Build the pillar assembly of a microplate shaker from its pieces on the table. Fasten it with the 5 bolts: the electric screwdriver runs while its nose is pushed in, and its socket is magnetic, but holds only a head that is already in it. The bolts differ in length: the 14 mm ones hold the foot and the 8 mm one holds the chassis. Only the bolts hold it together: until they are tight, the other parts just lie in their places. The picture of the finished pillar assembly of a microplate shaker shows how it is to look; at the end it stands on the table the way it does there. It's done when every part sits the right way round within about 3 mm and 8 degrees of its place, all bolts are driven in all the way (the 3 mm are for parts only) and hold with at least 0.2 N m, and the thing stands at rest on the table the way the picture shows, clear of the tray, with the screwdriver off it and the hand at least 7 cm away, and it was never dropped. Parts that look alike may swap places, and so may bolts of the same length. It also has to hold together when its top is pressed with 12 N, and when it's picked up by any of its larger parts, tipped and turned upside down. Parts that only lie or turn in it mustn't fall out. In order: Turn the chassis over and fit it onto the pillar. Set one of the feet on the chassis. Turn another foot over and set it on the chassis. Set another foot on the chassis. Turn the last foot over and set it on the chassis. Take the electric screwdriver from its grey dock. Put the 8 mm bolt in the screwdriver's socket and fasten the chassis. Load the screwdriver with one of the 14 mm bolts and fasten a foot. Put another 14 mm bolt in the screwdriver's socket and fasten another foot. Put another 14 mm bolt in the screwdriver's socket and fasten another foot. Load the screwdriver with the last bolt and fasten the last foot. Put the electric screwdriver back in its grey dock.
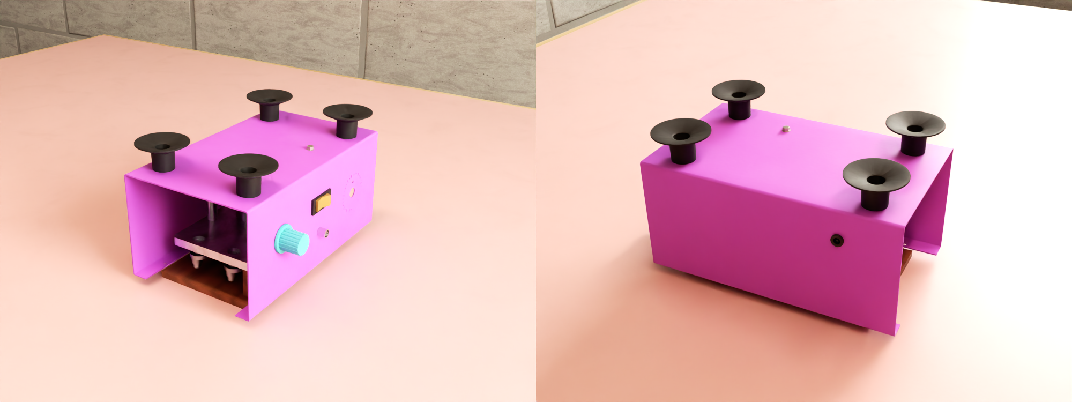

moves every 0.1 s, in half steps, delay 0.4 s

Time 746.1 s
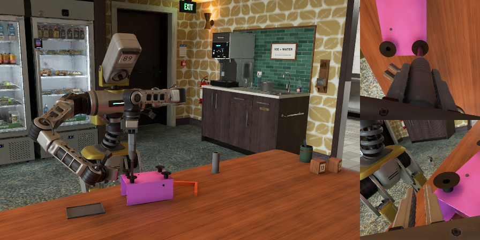C511 R433623610525522594596509472014e363573585 L453594593498600500510500400032e500545648

hold
Le500492500
hold
L500506500
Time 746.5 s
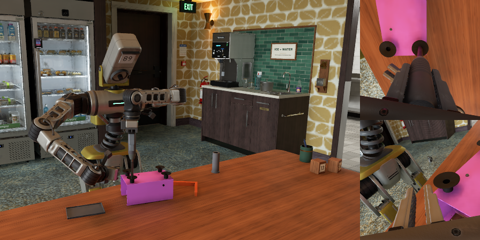C511 R433623610525522594596509472014e363573585 L453595593498600499510500400032e500545648

hold
hold
L500506500
hold
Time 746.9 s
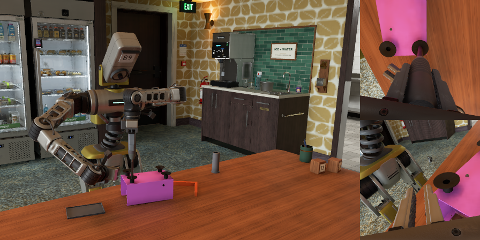C511 R433623610525522594596509472014e363573585 L453595593498600499510500400032e500543648

hold
hold
hold
hold
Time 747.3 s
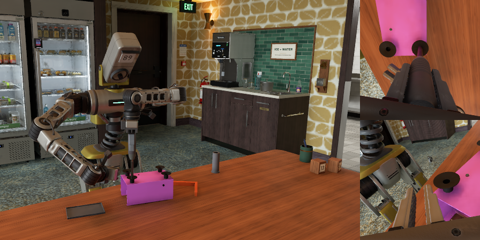C511 R433623610525522594596509472014e363573585 L453595593498600499510500400032e500544648

hold
hold
hold
hold
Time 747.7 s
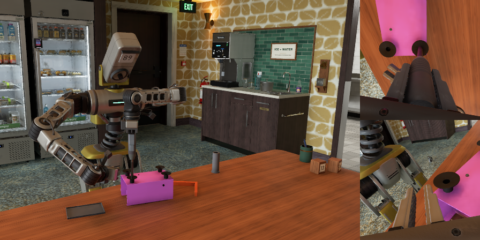C511 R433623610525522594596509472014e363573585 L453595593498600499510500400032e500544648

hold
hold
hold
hold
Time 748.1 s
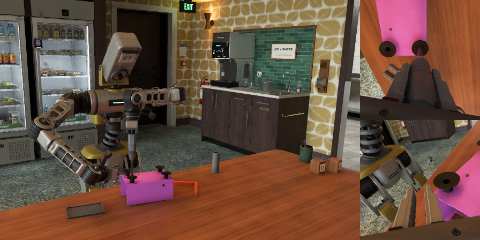C511 R433623610525522594596509472014e363573585 L453595593498600499510500400032e500544648

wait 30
L498488499
L497466500
L497448500
L497440500
L500448500
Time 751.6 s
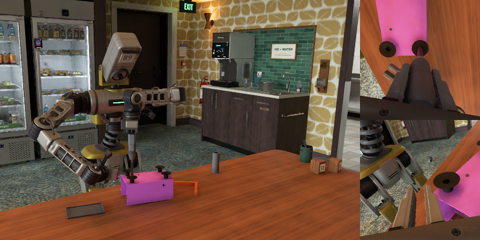C511 R433623610525522594596509472014e363573585 L453595593498600499510500400032e500544648

L502460501
L502476501
L500490500
hold
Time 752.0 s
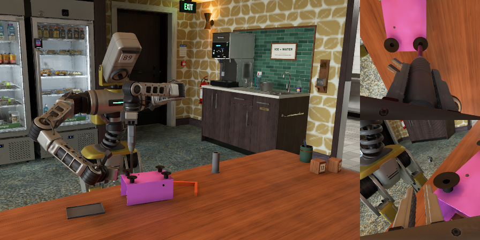C511 R433623610525522594596509472014e363573585 L452584593498600500510500400032e498539649

hold
hold
hold
hold
hold
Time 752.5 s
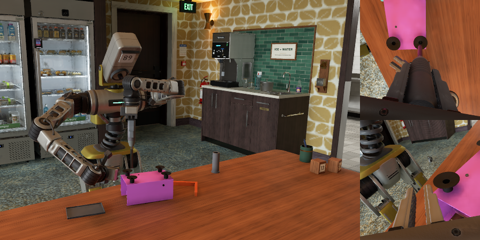C511 R433623610525522594596509472014e363573585 L453580593498600500510500400032e497537649

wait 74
L502498504
L515496517
L528494529
L541494542
L547494550
L545494546
L539494538
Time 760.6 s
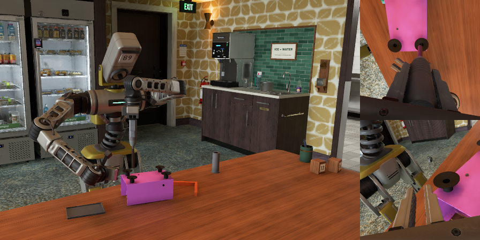C511 R433623610525522594596509472014e363573585 L455580595498600500510500400032e499536650

L526496528
L518496519
L508496509
hold
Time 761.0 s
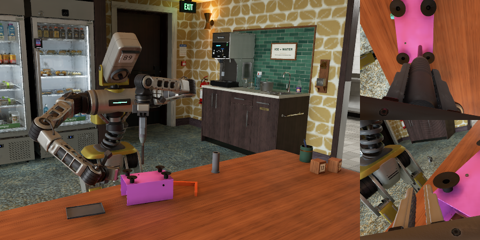C511 R433623610525522594596509472014e363573585 L464579604498600499510500400032e511536657

hold
hold
hold
hold
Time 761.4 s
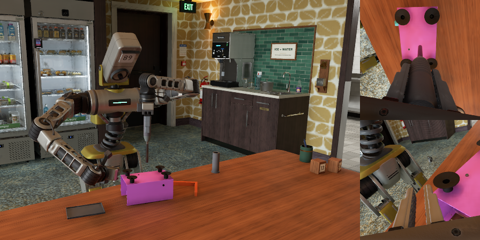C511 R433623610525522594596509472014e363573585 L468579608498600500510500400032e516536661

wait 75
R500496500 L505500507496500505500
R500492500 L513500515491498511500
R502488501500500500505 L524498524487496520500
R502484501 L529498531483494528500
R500482500 L532500537482494529500
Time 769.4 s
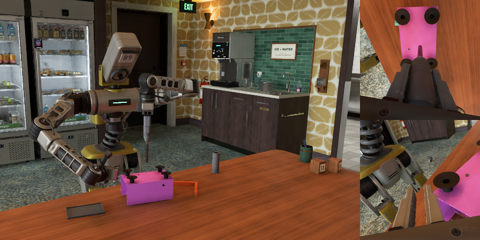C511 R433623610525522594596509472014e363573585 L467579608498600499510500400032e516536661

R500480500 L534500541482494529500
R500478500 L538500545481494531500
R500474500 L544500544481494531500
R500472500500500500503 L549498551484494530500
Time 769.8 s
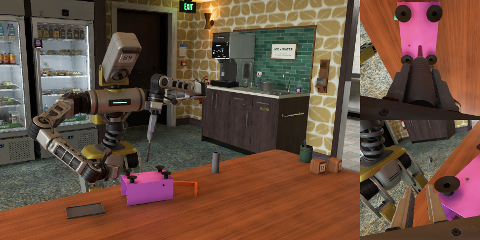C511 R433620610525522594596509472019e362572585 L473579613482598488514491401032e526540671

R499472502 L552496556484494530500
R500472500500500500504 L556498564487494530500
R500472500 L561500568489492527500
R500472500 L564500568492492524500
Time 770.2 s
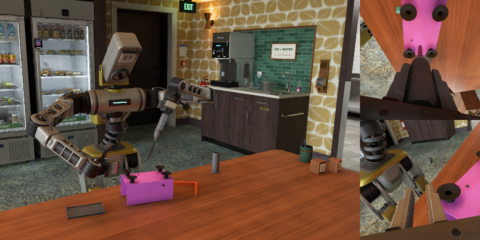C511 R433615610525522594596509472019e361569585 L481579623461588474522481404032e539550692

R497472500 L564500568495492519500
R499470502500500500504e496480499 L565502569499494514500
R500472500 L565504569503494510500
R500474500 L567508570506492502500
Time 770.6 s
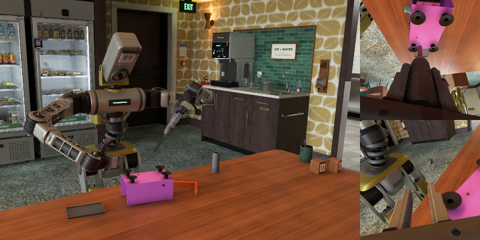C511 R433610610525522594596509472024e359567585 L492579635447577464530478407032e542557720

R500474500 L569508571510492497500e473498557
R500472500500500500504 L571506571512494494500
R500470500 L573506572516494490500
R499470502e497480500 L575506573520492485500
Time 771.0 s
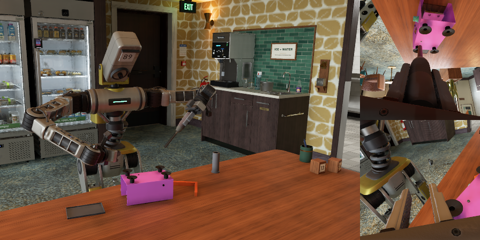C511 R433603610526522594596509472028e357563585 L506580649440569460538480410032e537556742

R499472502 L575508576522492479500e484498523
R500476500500500500504e498486499 L572508574524492476500
R500478500 L568508566525492474500
R500474500 L563504559525492471500
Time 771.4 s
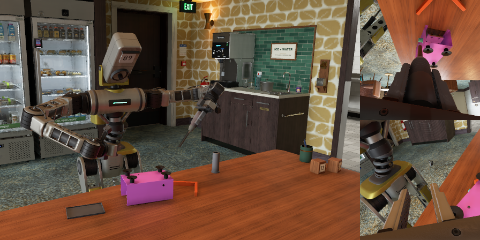C511 R433597610526522594595509472032e356561585 L522582665446575463542486410032e532555753

R497480500 L557508557523494470500
R498482499 L553506552523494470500
R500484500 L553504546523494470500
R500486500500498500503 L548502543522494472500
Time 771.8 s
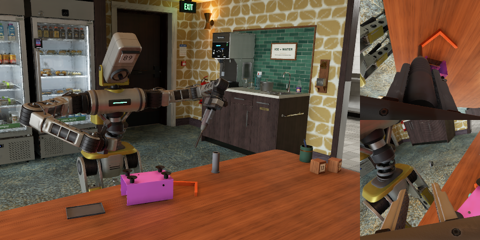C511 R433591610526523594595509472036e355558585 L539584682464590475546494411032e529554758

R498490499 L542502538518494474500
R500492500 L531500529513496480500
R500492500 L519500518508498486500
L511500509506498492500
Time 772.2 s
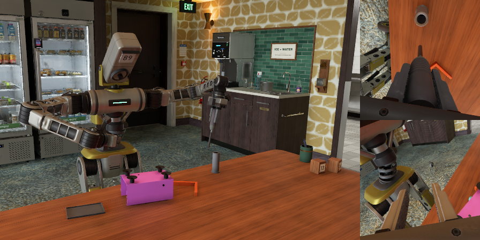C511 R433587610526522594596509472037e354556585 L550585693485598490549499413032e527553759

hold
hold
hold
hold
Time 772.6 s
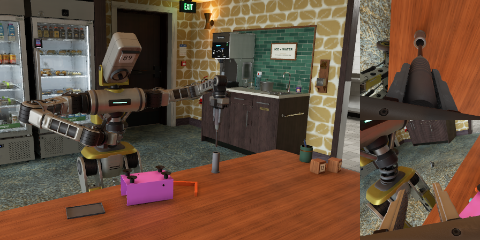C511 R433585610525523594596509473039e354556585 L556585698498600498551500414032e526553761

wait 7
L497508500
L494528498
L492546497
L495554496e493504509
L497558498
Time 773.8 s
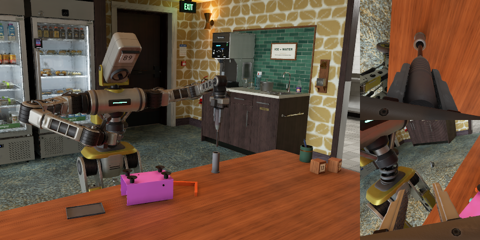C511 R433586610525522594596509473039e354556585 L556586698499600499551500414032e526553760

R500498500 L500560500
L500560500
L500556503
L500550500
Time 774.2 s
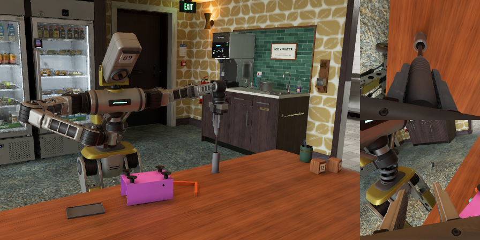C511 R433586610525523594596509473039e354556585 L555595698499600499551500414032e525553762

L500546500
L500540500
L500532500
L499526502
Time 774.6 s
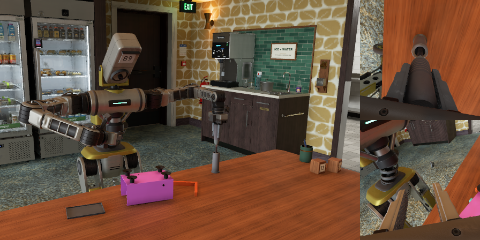C511 R433585610525523594596509473039e354556585 L555606698499600499551500414032e524552763

L499522502
L500516500
hold
L498502499500500500520
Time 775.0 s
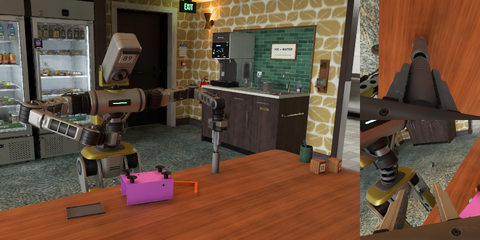C511 R433585610525523594596509473039e354556585 L555616698498600499551500414032e525552763

hold
L499500502
hold
hold
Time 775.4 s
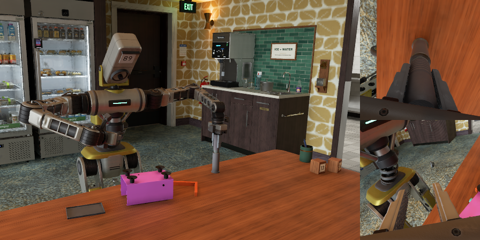C511 R433585610525523594596509473039e354556585 L555621698499600499551500414032e525552762

hold
hold
hold
hold
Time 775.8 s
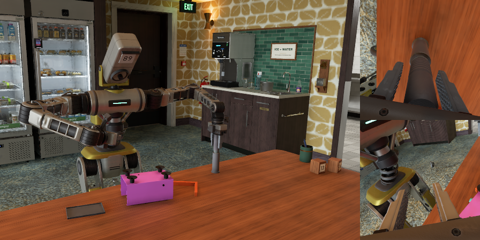C511 R433585610525522594596509473039e354556585 L555621698499600499551500414052e525552762

hold
L500496500500500500505
L501478498
L501456498
L498440499
L498432499e496506505
Re500496500 L498434499
L500442500500500500503e504506498
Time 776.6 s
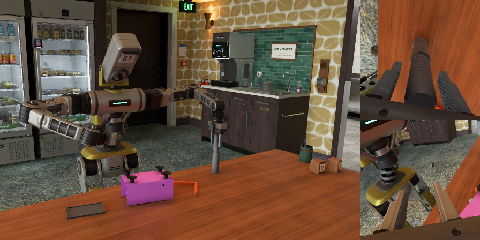C511 R433585610525522594596509473039e354556585 L555617698499600499551500414057e525552762

L500458500
L500474500
L498486499
hold
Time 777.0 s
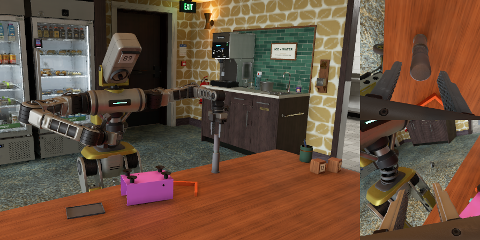C511 R433585610525522594596509473039e354556585 L555603698499600499551500414057e524552763

L500500500
hold
hold
hold
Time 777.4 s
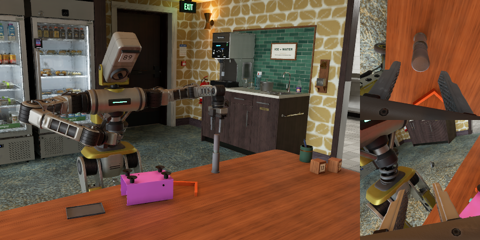C511 R432585610525522594596509473039e354556585 L555598698499600499551500414060e524553763

hold
hold
hold
hold
